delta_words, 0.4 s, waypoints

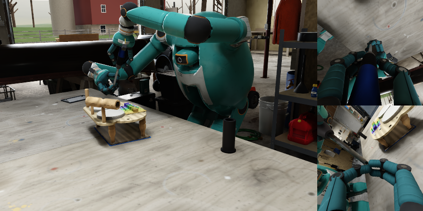R -205 261 1285, 65 30 -70, -63 73 -27, 0, tips 0 -5 128, 12 5 130, -12 5 130. L -176 144 1247, -29 88 38, -96 -25 -15, 17, tips 0 18 145, 12 -18 146, -12 -15 147. Base. Camera 383, -1 26 96, 100 3 0

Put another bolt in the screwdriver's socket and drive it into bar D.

R right 0 open 1t500500499i500500499m500500500 L down 4 near 1 tipaway 6 ccw 16 tipright 6 close 15t500474487i500527487m500515494 B500500500
